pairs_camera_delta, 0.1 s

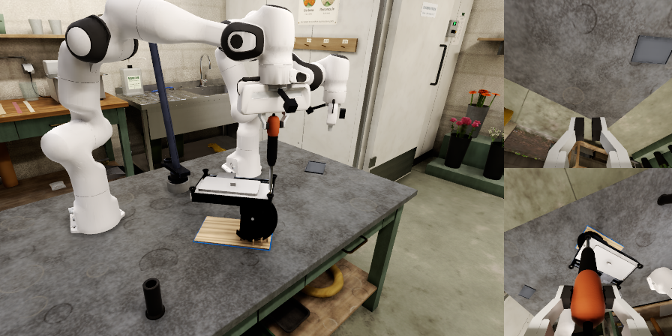R 59 -121 821, -1 93 38, -94 13 -33, 34. L 328 -170 1258, -2 91 40, 25 -39 89, 8. Camera 649, 2 -91 -41

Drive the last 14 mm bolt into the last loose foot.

R: position x=+1 y=+7 z=+3 grip=-34 | L: position x=+0 y=+0 z=+0 grip=+1
